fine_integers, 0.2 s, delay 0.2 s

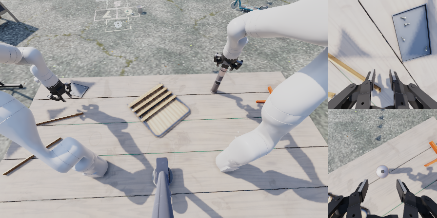R 512 -362 253, 36 -21 -91, -51 -86 0, 63. L 461 573 89, 3 4 -100, 81 -59 0, 32. Camera -92 -3 811, 52 -2 -85, -4 -100 0
51236,-36217,25301,28595,-7784,6298,6256,46084,57251,8875,-27855,-14109,-685,3243

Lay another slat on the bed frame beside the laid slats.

51231,-36220,25319,28593,-7784,6295,6256,43805,64504,7993,-23681,-20531,-146,3244
